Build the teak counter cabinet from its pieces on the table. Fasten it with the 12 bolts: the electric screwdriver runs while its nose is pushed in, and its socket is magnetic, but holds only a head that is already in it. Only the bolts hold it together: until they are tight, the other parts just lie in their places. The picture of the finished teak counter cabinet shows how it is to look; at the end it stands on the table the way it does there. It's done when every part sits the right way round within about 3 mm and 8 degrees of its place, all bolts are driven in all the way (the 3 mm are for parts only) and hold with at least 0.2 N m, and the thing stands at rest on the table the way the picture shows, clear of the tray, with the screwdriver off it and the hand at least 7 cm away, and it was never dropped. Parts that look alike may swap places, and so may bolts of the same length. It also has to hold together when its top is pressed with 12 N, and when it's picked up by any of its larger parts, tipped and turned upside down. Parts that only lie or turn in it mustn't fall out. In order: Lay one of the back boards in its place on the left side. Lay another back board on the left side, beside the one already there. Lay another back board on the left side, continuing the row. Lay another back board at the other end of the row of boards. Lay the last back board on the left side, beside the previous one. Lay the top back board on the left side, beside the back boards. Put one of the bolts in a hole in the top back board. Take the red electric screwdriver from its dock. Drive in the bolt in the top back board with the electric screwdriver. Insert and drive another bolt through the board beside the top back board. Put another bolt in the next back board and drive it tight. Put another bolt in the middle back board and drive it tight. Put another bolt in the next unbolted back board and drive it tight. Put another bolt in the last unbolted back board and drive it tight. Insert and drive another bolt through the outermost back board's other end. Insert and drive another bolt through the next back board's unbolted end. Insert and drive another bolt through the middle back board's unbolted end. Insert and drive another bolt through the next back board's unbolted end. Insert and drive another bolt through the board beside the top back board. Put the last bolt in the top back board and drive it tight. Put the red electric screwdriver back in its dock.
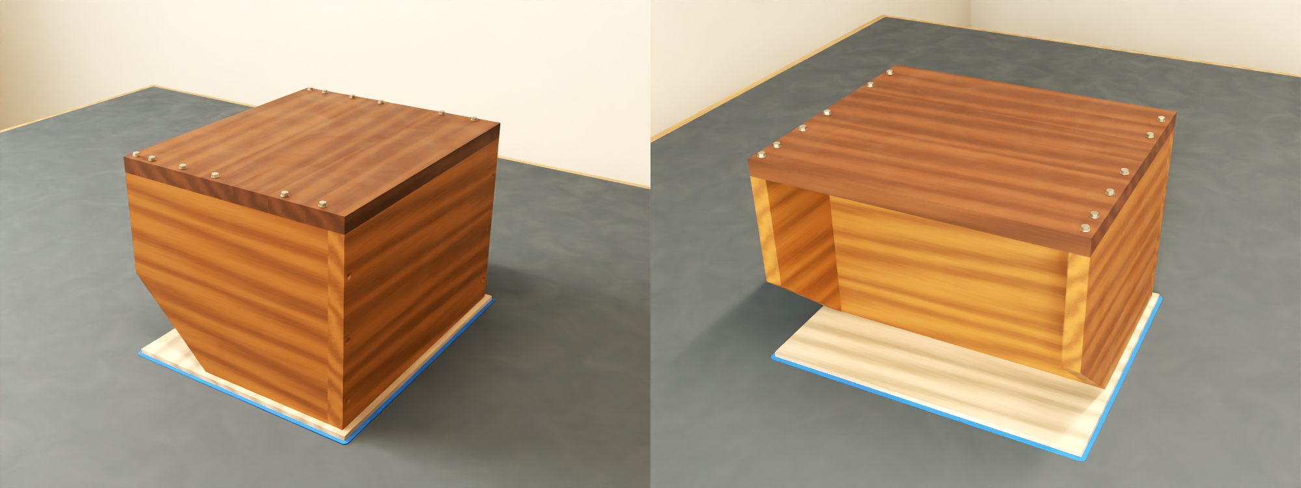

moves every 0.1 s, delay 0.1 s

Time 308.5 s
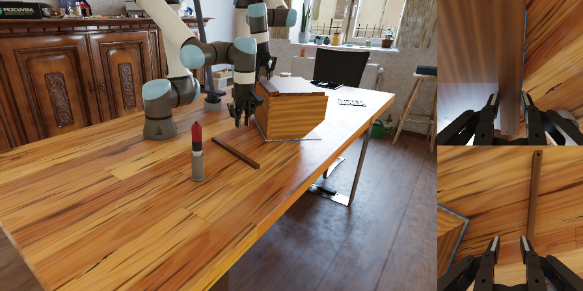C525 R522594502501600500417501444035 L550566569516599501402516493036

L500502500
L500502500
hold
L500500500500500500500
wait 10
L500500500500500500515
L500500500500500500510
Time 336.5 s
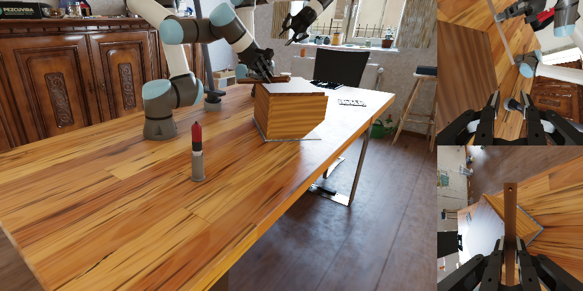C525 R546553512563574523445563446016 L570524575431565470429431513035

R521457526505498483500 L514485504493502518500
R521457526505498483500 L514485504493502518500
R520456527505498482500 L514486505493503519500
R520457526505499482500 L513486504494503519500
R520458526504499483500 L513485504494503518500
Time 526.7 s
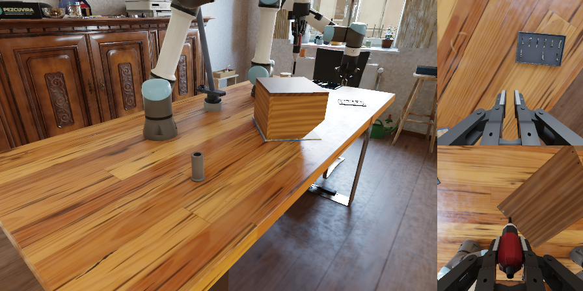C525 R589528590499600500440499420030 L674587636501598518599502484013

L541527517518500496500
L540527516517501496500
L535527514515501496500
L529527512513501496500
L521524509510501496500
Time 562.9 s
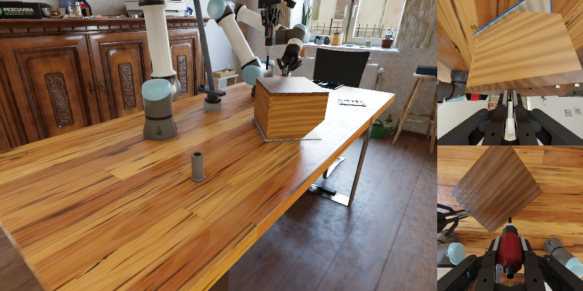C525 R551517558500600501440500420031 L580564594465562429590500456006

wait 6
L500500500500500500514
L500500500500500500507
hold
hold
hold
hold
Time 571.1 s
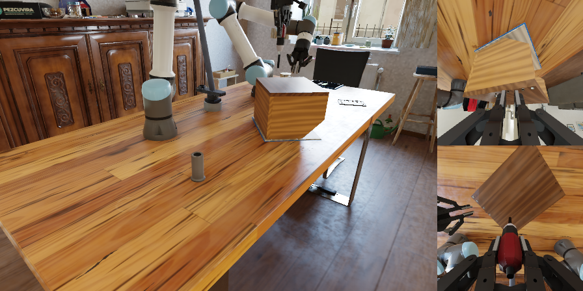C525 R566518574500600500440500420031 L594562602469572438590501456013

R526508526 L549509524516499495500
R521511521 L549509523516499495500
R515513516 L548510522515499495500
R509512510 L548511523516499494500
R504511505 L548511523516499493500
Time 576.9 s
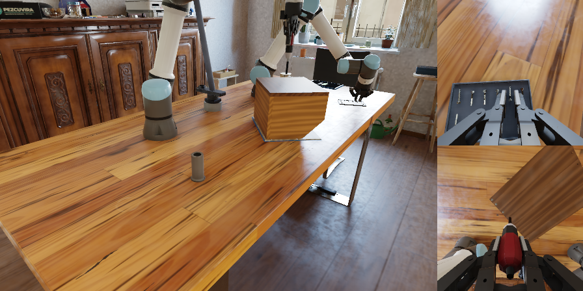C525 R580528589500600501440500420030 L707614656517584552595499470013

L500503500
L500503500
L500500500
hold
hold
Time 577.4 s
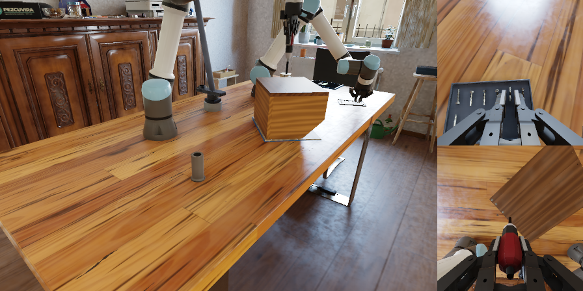C525 R580528589500600501440500420030 L707615656517584552595499470013

hold
hold
hold
hold
hold
hold
hold
hold
hold
hold
hold
hold
hold
hold
hold
hold
hold
hold
hold
L500500500500500500487
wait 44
R498500501
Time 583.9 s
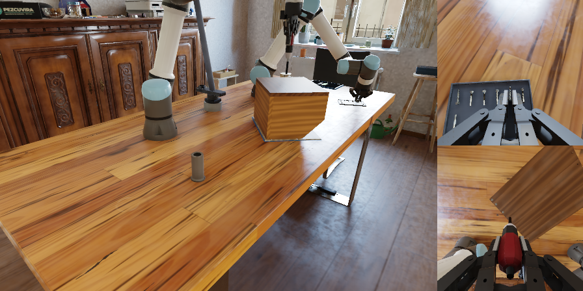C525 R580528589500600501440500420030 L708615656517584552595499470006

R497500503
R496500503
R497500503
R498500502
hold
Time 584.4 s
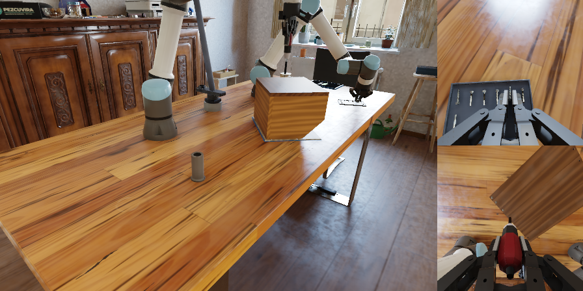C525 R579528590500600501440500420030 L708615656517584552595499470006

hold
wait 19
R500501500
R500504500
R500505500
R500505500
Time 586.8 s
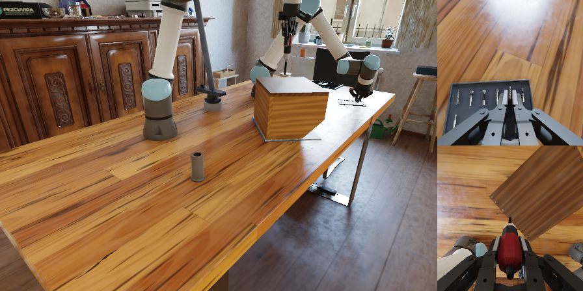C525 R579529590500600501440500420030 L708615656517584552595499470006

R500504500
R500505500
R500504500
hold
R500503500
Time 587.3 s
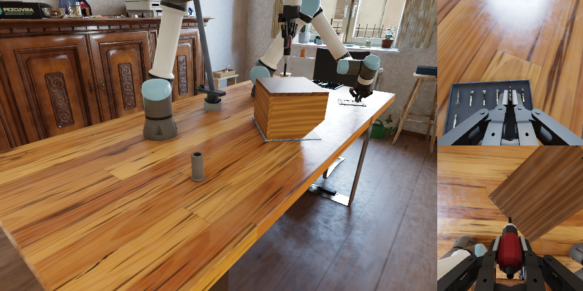C525 R578531590500600501440500420030 L708615656517584552595499470006

hold
R500504500500501500500
hold
hold
R500504500
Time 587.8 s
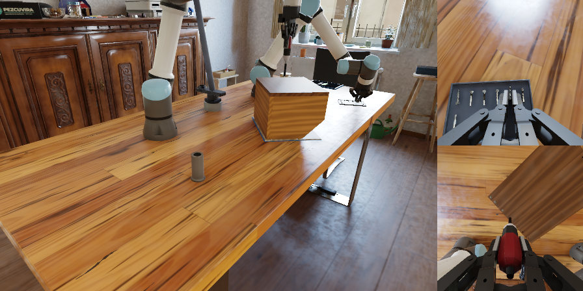C525 R578531590500600501439500420030 L708615656517584552595499470006

hold
hold
R500504500
hold
R500504500
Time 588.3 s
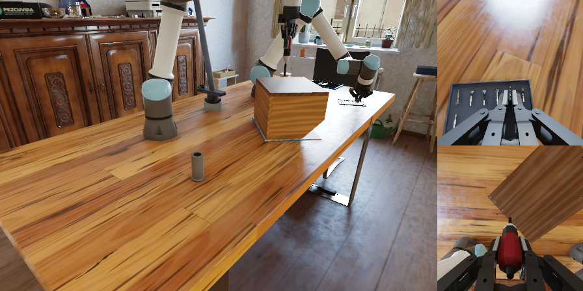C525 R578531590500600501440500420030 L708615656517584552595499470006

hold
R500505500
hold
hold
hold
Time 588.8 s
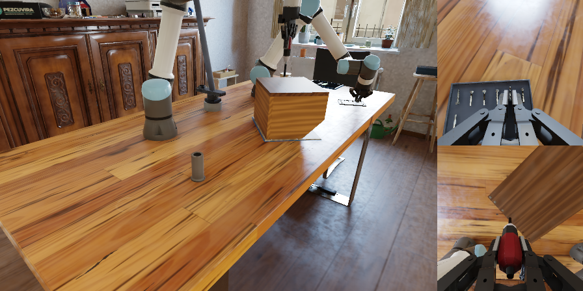C525 R578532590500600501440500420030 L708615656517584552595499470006

hold
hold
R500504500500501500500
hold
R500505500
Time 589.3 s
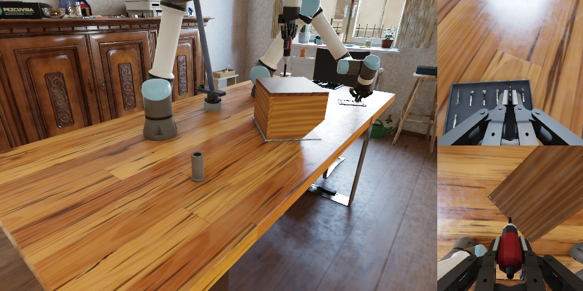C525 R578532590500600501439500421030 L708615656517584552595499470006

hold
hold
hold
hold
hold
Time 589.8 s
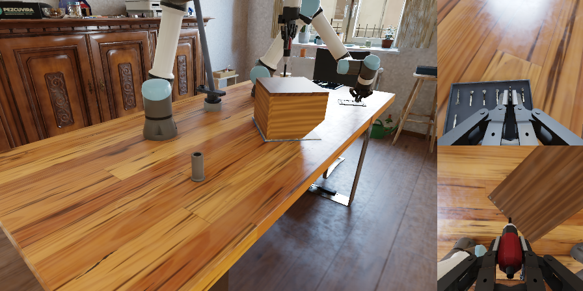C525 R578532590500600501439500421030 L708615656517584552595499470006

hold
hold
R500504500
hold
hold
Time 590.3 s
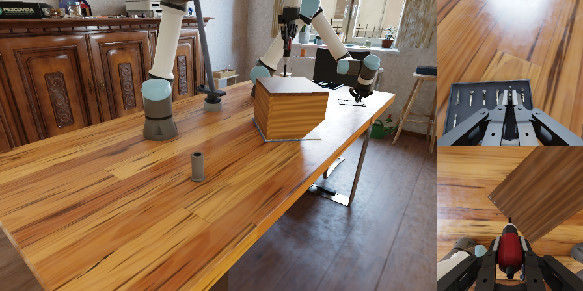C525 R578532590500600500439500421030 L708615656517584552595499470006

R500504500
hold
R500504500
R500504500500501500500
hold
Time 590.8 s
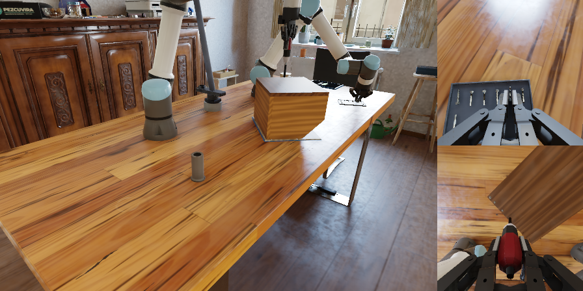C525 R578533590500600500439500421030 L708615656517584552595499470006

hold
R500504500
hold
hold
hold
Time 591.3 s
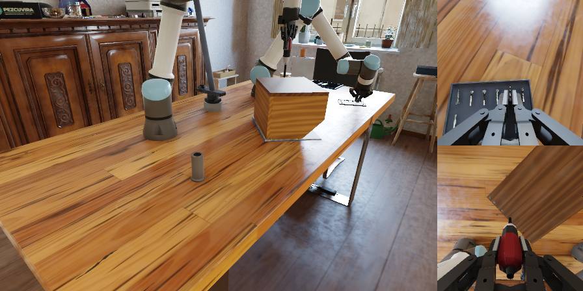C525 R578533590500600500438500421030 L708615656517584552595499470006

R501504500
hold
hold
hold
R500499500500501500500
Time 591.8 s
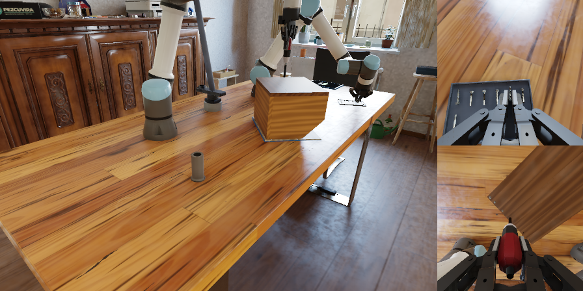C525 R579533591500600500439500421031 L708615656517584552595499470006

hold
hold
hold
hold
hold
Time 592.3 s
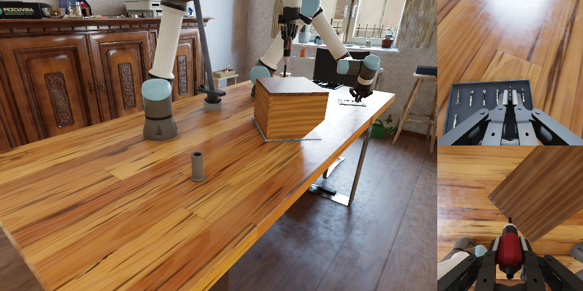C525 R579532591500600500438500421031 L708615656517584552595499470006

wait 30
L500499500
R500500500 L500497500
R500497499500499500500 L499493499
R499492499 L495490497499500501500
R496486497 L489487495497500501500
R490483493 L481483492496500502500
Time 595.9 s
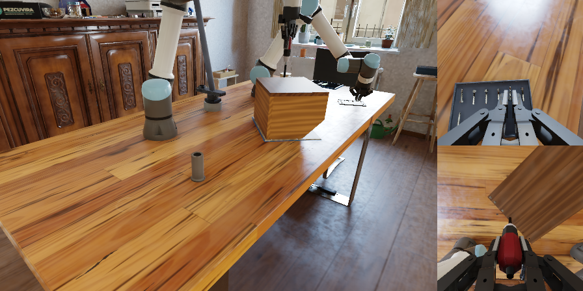C525 R578531590499600501439500421031 L707612656517584552595500470006

R484483488 L473481488494501503500
R476484483 L466481484493501504500
R470486478 L459482481491500505500
R465489473 L456483480491500505500
R461491470 L455483479490501505500
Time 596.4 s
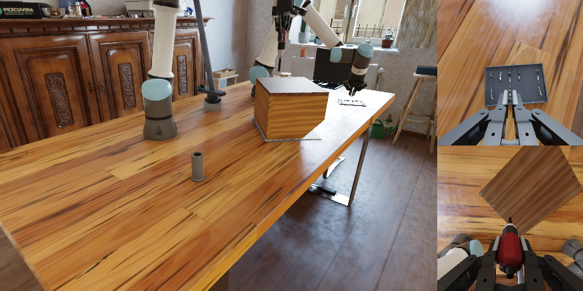C525 R568523583500600501439500421031 L691603649513590542595501469006

R460492469 L455484480490501505500
R460492468 L455484480490500505500
R460491469499499500500 L454483480491500506500
R461492471 L454483479491501506500
R465493475 L454483479490501505500
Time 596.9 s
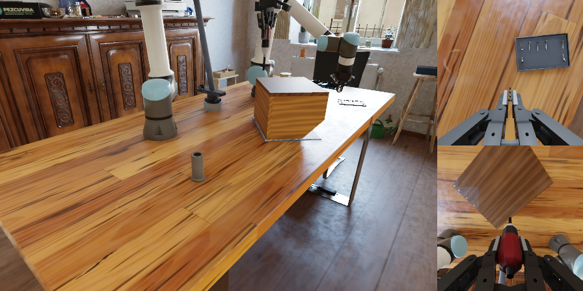C525 R549520568500600501439501421031 L669595639507596527594502467006

R473494480 L455483480490501505500
R481496486 L456483480490501505500
R488497492 L457483480490501505500
R494498496 L457483479490501505500
L456482479490501505500
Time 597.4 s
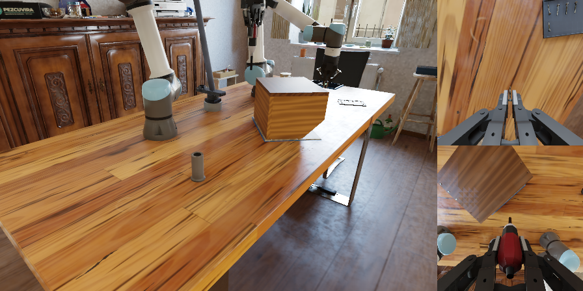C525 R534517557500600500440501420031 L645586628500600510593503464006

L456483480490501505500
L455482480490501505500
L455482479490501505500
L455482478490501505500
L455483479490501505500
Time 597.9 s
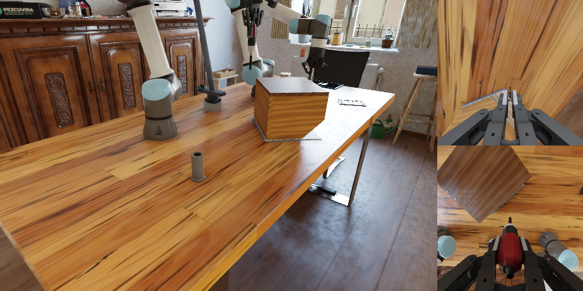C525 R533517557500600500440500420031 L618576616492599490592503462006

L454482480490501505500
L456482480489501504500
L456481479489501504500
L456482478490501505500
L457482479490501505500
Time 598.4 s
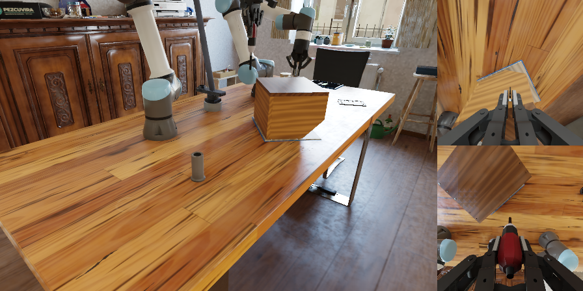C525 R533517557500600500440500420031 L597567606486596474591503460006

L456482479489501504500
L457482480489501504500
L459485481490501504500
L462489482491501503500
L470495486493501503500
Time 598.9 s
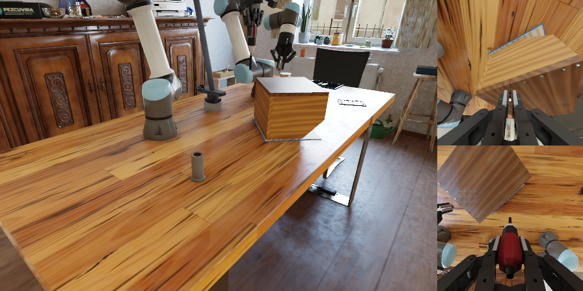C525 R533517557500600500440500420031 L571557595479588457591501458006

L478501489494501502500
L487506493
L493509497498500501500
L498508499
L500507499
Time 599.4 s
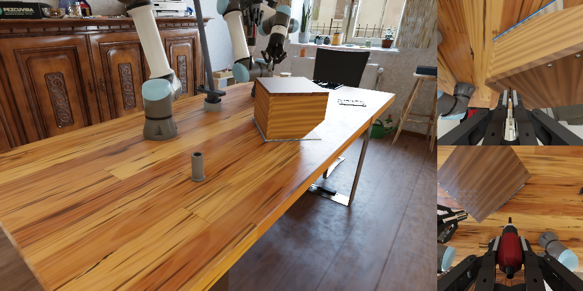C525 R533517557500600500440500420031 L560558590476583450590500456006

hold
hold
hold
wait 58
L500501501
L500502502
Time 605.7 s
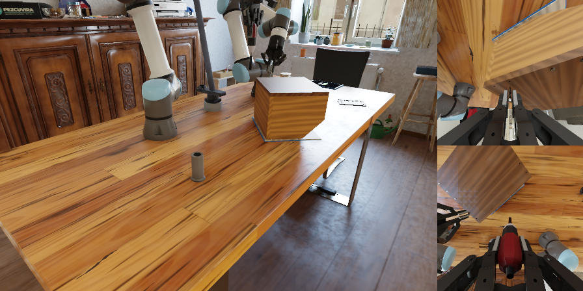C525 R533517557500600500440500420031 L560560590476583450590500456006

L501503503
L501503503
L501503503
L501503503
hold
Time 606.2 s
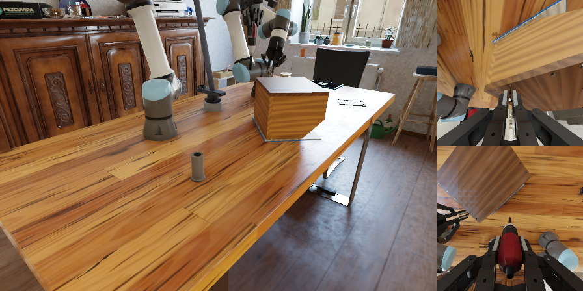C525 R533517557500600500440500420031 L561561591476583450590500456006

L500501500
L500502500
hold
L500500500
hold
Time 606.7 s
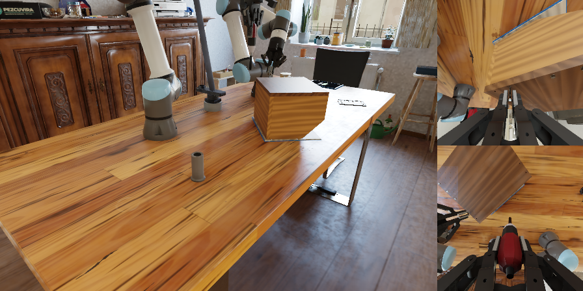C525 R533517557500600500440500420031 L561562591476583449590500456006

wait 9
L500501500
L500502500
L500503500
L499503499
hold
L499502499
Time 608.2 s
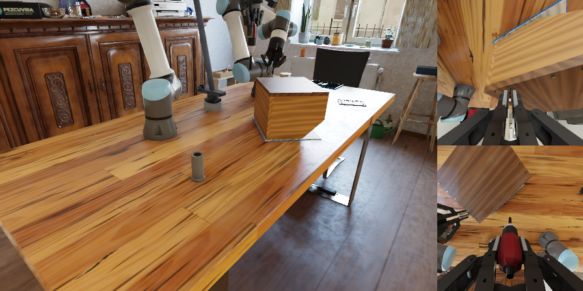C525 R533517557500600500440500420031 L561562591476583449590500456006

L500500499
L500501498500500501500
L500502499497500502500
L500503500492500504500
L500503501489499506500
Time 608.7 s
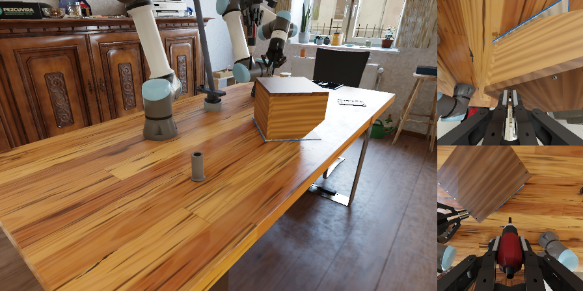C525 R533517557500600500440500420031 L561562591475582449590501456006

L501502502487500506500
L501502503486500506500
L501502503487500507500
L501502502490500505500
hold
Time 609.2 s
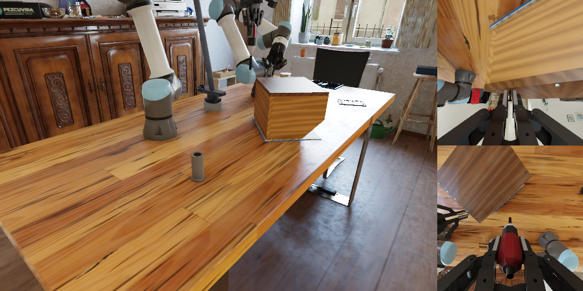C525 R533517557500600500440500420031 L561563592467565432590501457006

L500501500499500501500
hold
hold
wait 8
L500500500500500500515
L500500500500500500507
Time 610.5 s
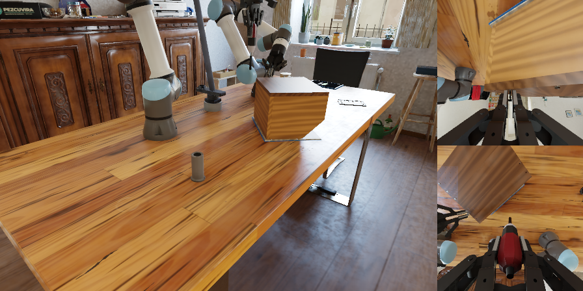C525 R533517557500600500440500420031 L561564592465562429590501457006

hold
hold
hold
hold
hold
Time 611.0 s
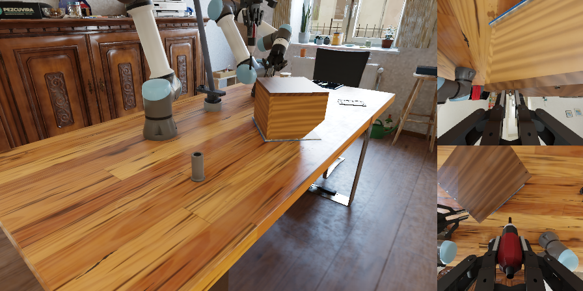C525 R533517557500600500440500420031 L561564592465562429590501457013

hold
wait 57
R502499502 L500499501
R505499506 L500496502
R510500511 L504493503501500500500
R515502516 L509492505502500500500
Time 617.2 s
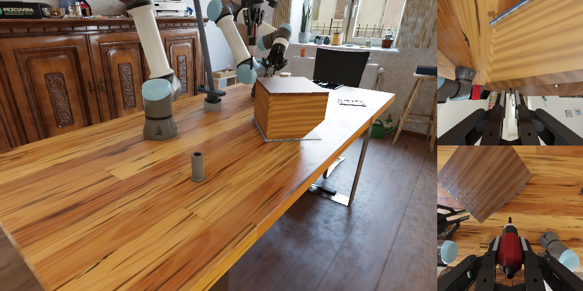C525 R534517558500600500440500420031 L562563593465562429590501457013

R520502522 L516492509505500499497
R525501528 L524493512508499499500
R528502532 L532495516510499499500
R531503534 L539497519512499499507
R532504533 L544499521515499499500
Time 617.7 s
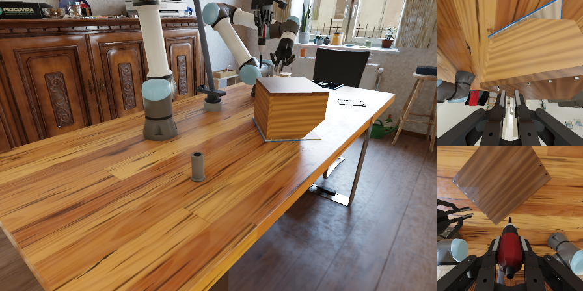C525 R547518572500600499440499420031 L574559599467570437591505458013

R529506531 L547500522516499498500
R523508526 L547501522516499498500
R519511521 L547501523516499498500
R514512514 L547501523516499498500
R508511507 L545501522516498497500
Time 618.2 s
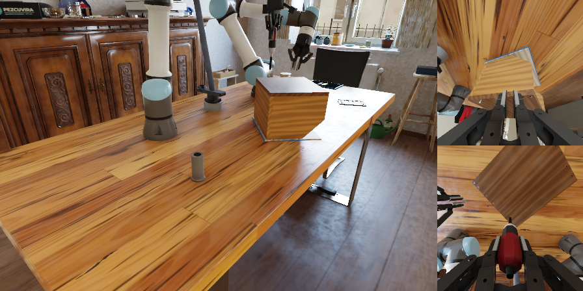C525 R560522586499600500440499420031 L596559610471584455592512463010

R504509503 L546501522516498497500
R502507501 L545501521516498496500
R500505500 L547503520516498496500
L546505520516498496500
L545509520516497496500
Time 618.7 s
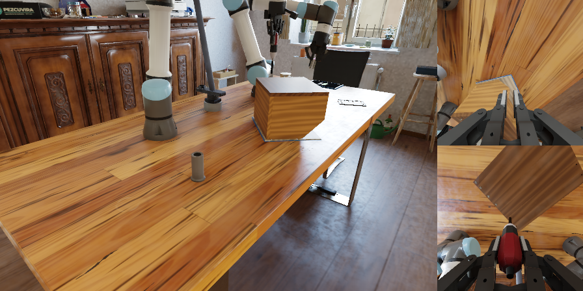C525 R562527588500600500440500420031 L623560623477595481594517471010

L543514520515497495500
L542520520515497495500
L541525519515498494500
L539529518515498494500
L537532517515498494500
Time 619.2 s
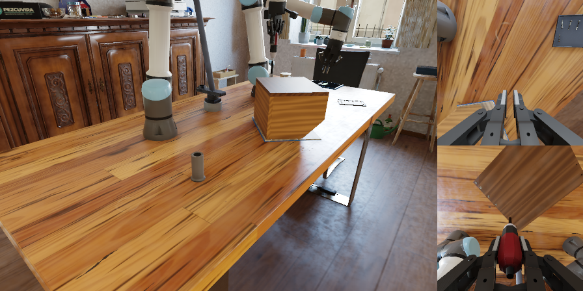C525 R562527588500600500440500420031 L645569634485599507597516480010

L536533516515497493500
L535533516515497493500
L534534515514498493500
L534535514514498492500
L534536515514498492500
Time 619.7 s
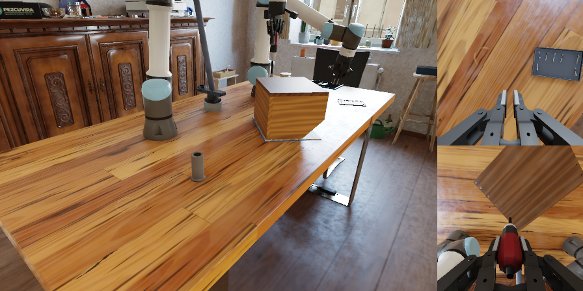C525 R562527588500600500440500420031 L665586643493595532599511489010

L533533515513498492500
L530532515512499493500
L525530512510499494500
L520528509508499495500
L514523506506500496500
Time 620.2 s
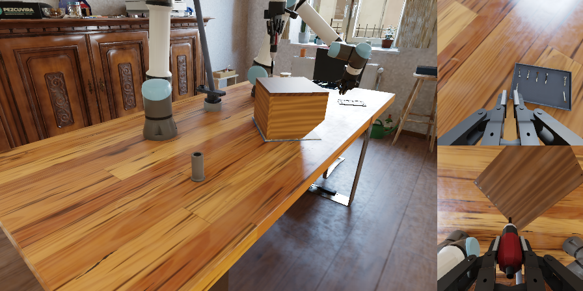C525 R562527588500600500440500420031 L680603650501586551600503494010

L509517504504500497500
L505512501
L502507500
L500503499
hold
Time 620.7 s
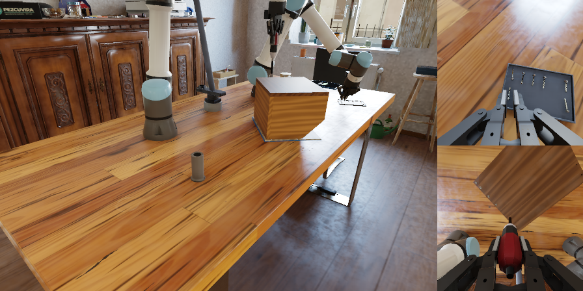C525 R562527588500600500440500420031 L684610652503584555600500494010

hold
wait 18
L500502501
L500503501
L499504501500501500500
L498505501
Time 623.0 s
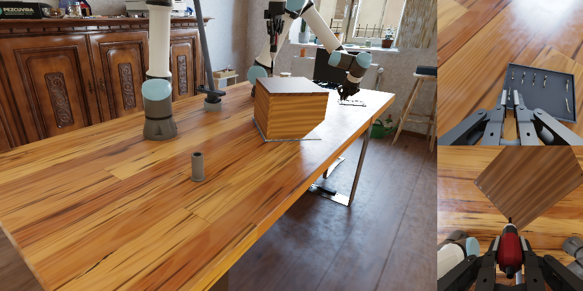C525 R562527588500600500440500420031 L683611652503584555600500494010

L498506501
L499505500
L500504500
hold
L501501500
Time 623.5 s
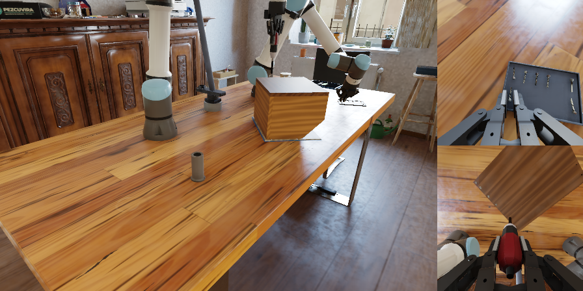C525 R562527588500600500440500420031 L683613652504584555600500493010

L502502500
L503503500
L502503500
L502502500
L501503500
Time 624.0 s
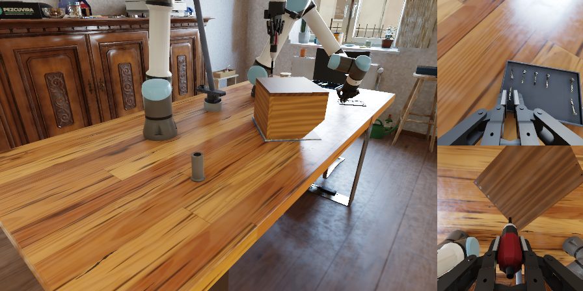C525 R562527588500600500440500420031 L684614652504584555600500493010

L501503500
L500500500
hold
hold
hold
